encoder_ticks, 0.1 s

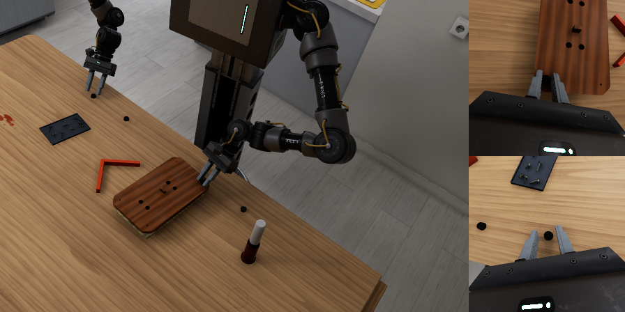R joints 4 73 -107 114 60 -20 53, 210 -439 31, 66 10 -74, 15 -99 0, 35. L joints 53 40 -116 123 13 -67 79, 409 144 82, 57 -24 -78, -39 -92 0, 19. Torso joints 833. Base. Camera 1307 457 1250, -66 -17 -73, -42 89 17
2092,2883,827,3341,2733,1821,2650,35,2650,2499,730,3446,2191,1283,2949,19,833,0,0,2048

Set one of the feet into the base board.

2092,2883,827,3341,2733,1821,2650,35,2649,2499,728,3445,2199,1288,2943,34,833,0,0,2048
